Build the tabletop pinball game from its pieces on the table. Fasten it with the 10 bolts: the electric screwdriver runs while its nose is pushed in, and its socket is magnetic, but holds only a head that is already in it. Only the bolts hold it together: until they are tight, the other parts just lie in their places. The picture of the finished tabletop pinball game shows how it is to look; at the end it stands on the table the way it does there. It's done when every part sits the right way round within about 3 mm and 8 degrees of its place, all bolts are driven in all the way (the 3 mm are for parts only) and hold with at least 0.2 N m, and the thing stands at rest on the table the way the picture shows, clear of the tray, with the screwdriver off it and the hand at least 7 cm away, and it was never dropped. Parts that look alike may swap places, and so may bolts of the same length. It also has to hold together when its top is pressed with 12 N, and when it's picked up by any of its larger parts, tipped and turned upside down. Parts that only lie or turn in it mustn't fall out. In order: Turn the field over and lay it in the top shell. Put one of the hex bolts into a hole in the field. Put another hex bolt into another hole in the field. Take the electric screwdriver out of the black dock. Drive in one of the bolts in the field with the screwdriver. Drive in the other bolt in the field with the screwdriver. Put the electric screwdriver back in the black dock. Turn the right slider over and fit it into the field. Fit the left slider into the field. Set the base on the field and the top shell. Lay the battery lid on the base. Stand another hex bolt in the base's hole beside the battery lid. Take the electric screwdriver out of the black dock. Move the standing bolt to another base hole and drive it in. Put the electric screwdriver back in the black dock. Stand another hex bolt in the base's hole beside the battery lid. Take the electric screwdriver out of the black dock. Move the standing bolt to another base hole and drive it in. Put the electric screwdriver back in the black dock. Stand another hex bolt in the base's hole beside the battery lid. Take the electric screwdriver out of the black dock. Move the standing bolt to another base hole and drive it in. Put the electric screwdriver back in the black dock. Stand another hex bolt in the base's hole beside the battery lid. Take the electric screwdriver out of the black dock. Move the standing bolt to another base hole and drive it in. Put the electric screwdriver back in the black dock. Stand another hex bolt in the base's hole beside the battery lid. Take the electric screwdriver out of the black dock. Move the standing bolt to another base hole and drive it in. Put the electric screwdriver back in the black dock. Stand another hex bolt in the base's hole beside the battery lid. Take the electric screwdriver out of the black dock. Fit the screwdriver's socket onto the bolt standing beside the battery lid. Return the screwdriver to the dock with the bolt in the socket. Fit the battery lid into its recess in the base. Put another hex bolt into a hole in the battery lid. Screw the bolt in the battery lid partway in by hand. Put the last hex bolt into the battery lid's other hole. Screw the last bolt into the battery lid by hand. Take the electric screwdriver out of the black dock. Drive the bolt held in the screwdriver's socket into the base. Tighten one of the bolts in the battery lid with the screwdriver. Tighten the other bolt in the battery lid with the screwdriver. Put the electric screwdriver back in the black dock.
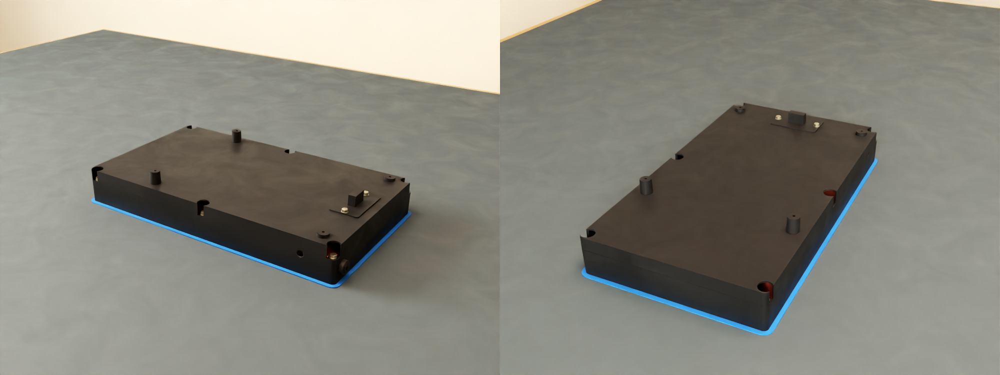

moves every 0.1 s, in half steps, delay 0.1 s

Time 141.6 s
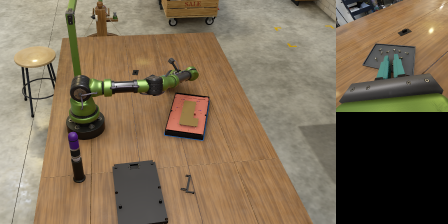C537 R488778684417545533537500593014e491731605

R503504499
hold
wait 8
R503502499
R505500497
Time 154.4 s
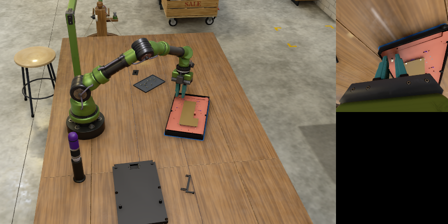C537 R522775646495599488595501467020e479686601

R495500484519490494500
R495500488514492496500
R500498494507496498500
R501500498
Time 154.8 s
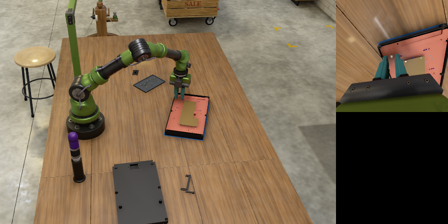C537 R521775644500600500597500474020e477681592

Re504504495
hold
hold
hold
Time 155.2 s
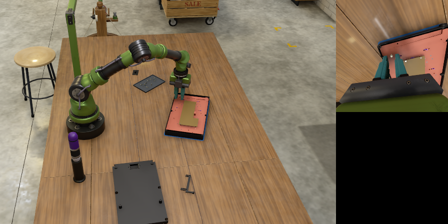C537 R521775644500600500597500474020e477682590

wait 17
R500500500500500500480
hold
hold
hold
hold
hold
hold
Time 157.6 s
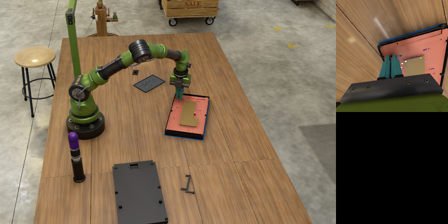C537 R521775644500600500597500474006e477682590

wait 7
R501498503
R508492507
R517488514
R527492519
R531500523
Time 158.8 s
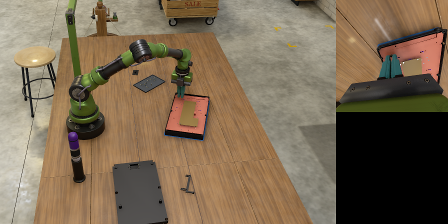C537 R524773646500600500597500474006e478682592

R522506516
R512508508
R505508504
R504506501
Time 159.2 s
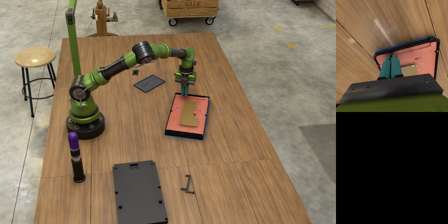C537 R528775649500600500597500474006e480686596

R502506501
hold
R498504499
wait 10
R498502499
hold
R496502499
hold
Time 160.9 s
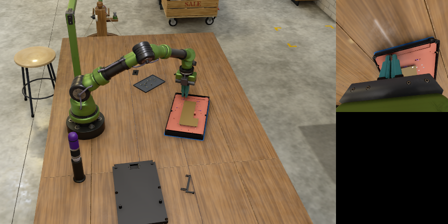C537 R528775649500600501597500474006e480687596

R499502502
R502500501
R502500501
R502502501
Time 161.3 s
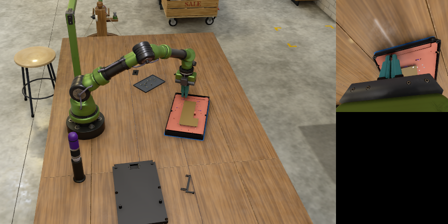C537 R528776649499600500597501474006e480687596

R500504500
hold
R500502500
R500502500
R500504500
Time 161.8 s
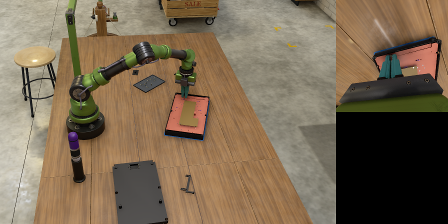C537 R528776649500600500597500474006e480687596

hold
R500502500
R500504500498500499500
hold
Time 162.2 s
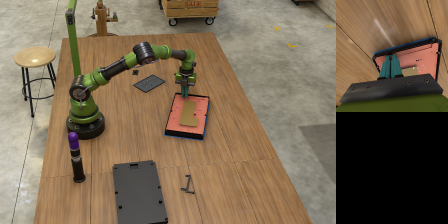C537 R528777649500600500597500474006e481687596

hold
R500504500499500502500
R501502498
hold
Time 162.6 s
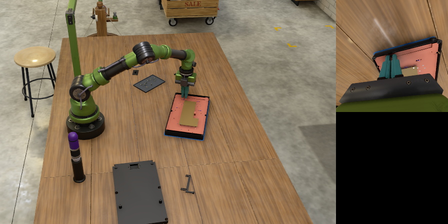C537 R528777649499600499597500474006e481687596

hold
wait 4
R499500497
hold
R500500500500500500500
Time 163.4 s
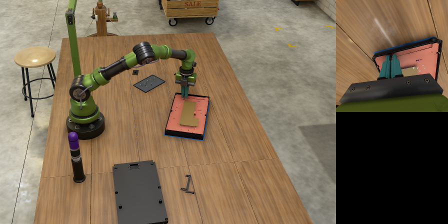C537 R528776649499600500597500474006e481687596

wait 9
R501500503500500500515
R501500503500500500507
hold
hold
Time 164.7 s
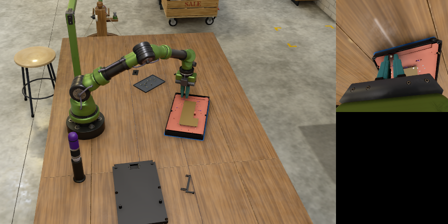C537 R528776649499600500597501474020e481687596

hold
hold
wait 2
R498498499
R498494499
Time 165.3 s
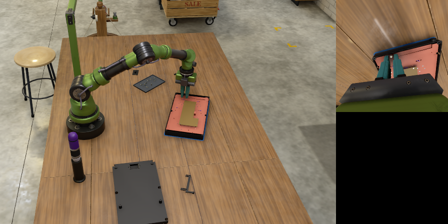C537 R528776649499600500597501474013e481687597

R500490500500500500505
R500486500
R500482500
R503480499
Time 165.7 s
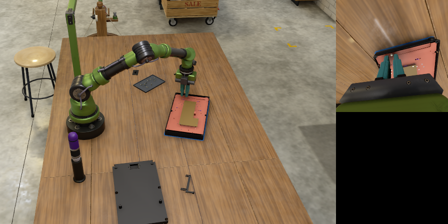C537 R528774649499600500597501474017e480686596

R501482498
R500490500
hold
hold
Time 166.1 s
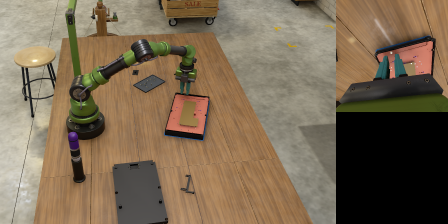C537 R528771649499600500597501474018e479685596

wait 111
R497496501500500500492
R492488506
R481478513500498500500
R465474524500494500500
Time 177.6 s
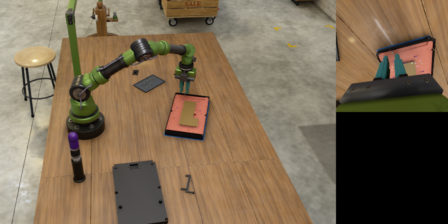C537 R527769650499600500597500474013e478684596

R449474534500492500500
R433478544500490500500
R421486548500488500500e479476512
R414494552500486500500
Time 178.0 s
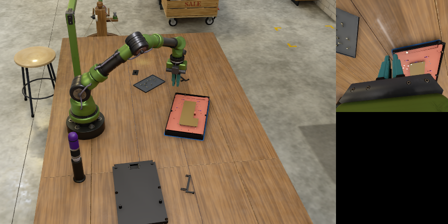C537 R514764658500600500598500481010e474678599

R413502554500486500500
R418508553500488500500
R423514551502488501500
R433520545502490501500e498506525
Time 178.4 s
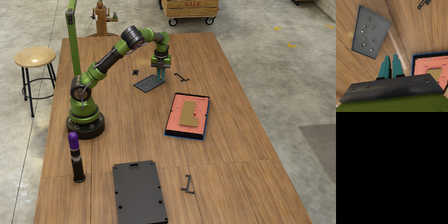C537 R496765669500600500600500491010e469674603

R446526537499492502500
R463532524499494502500
R479534512
R492530504
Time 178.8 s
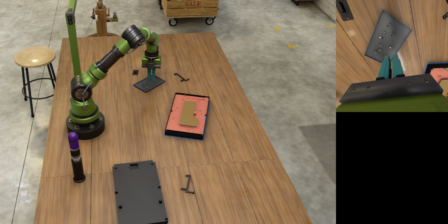C537 R485771676499600500600501496010e469676609

R498520499
hold
R500502500
hold
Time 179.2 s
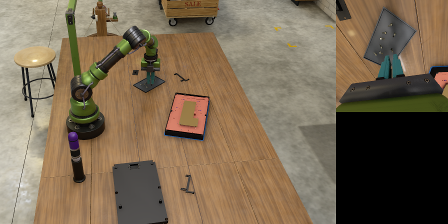C537 R485775676499600500600501496010e471678611

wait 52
R499500502500500500504
R502506513500498500500
R506512527500494500500
R507518536500492500500
R505522535500494500500
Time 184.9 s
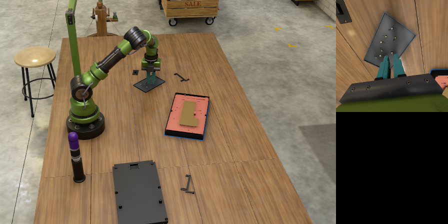C537 R485776679499600500600501499014e471680613

R501522521
R500520506501498498500
R501514498
R499508497
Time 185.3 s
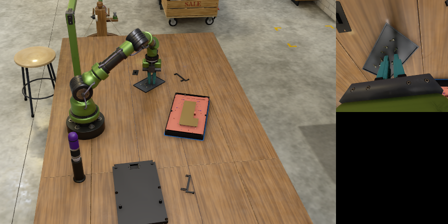C537 R486781684500600500600500502014e473684618

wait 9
R500502500500500500486
hold
hold
hold
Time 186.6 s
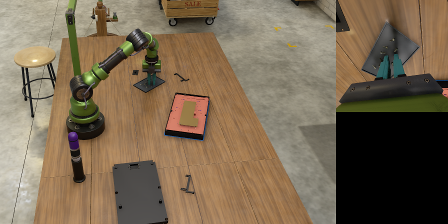C537 R486781684500600500600500502014e473684618

hold
hold
hold
hold
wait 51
